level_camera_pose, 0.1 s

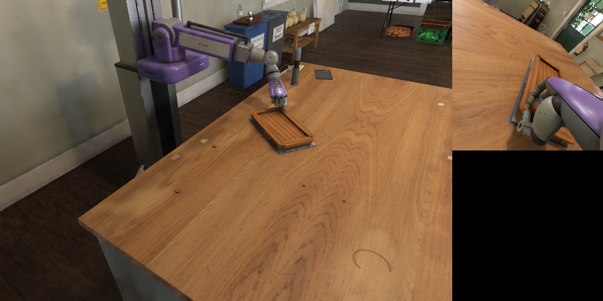R 247 659 1280, 6 100 5, 19 4 -98, 0, tips 18 33 104, 18 63 104, 7 33 70, -8 28 64, -17 31 57. Base. Camera 698, -1 58 82, 100 2 0
R562665570506600505519504402000t500500500i500500500m500500500r500500500l500500500 B500500500

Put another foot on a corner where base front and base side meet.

Rt500508496i501492496r500500499l501501501
